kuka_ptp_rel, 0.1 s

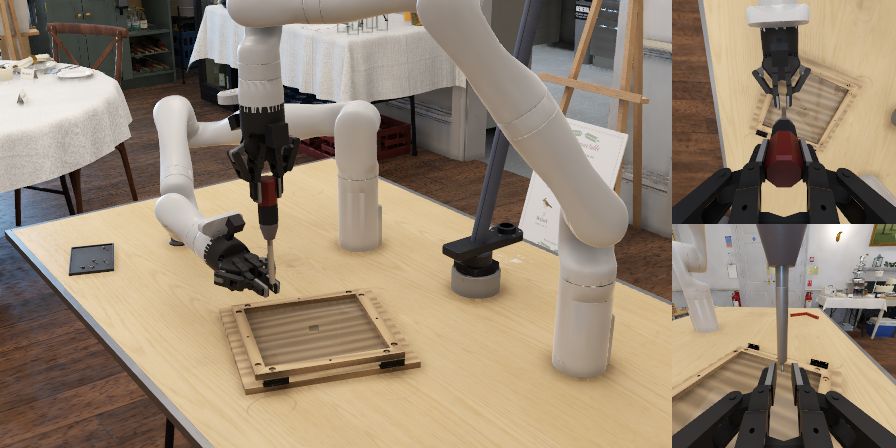R joints -44 92 -65 106 -13 34 121, 458 -65 114, -9 99 -13, 100 9 0, 18. L joints 33 36 -22 59 13 88 36, 455 -46 308, 0 1 -100, -100 -4 0, 32. Camera 1166 1222 821, -52 -77 -37, -83 56 -2

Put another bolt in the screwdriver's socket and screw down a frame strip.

R: PTP_REL {A1 -0.10, A2 -0.06, A3 0.06, A4 -0.01, A5 0.06, A6 0.14, A7 -0.01}
R: GRIP(18.5)
L: GRIP(22.3)
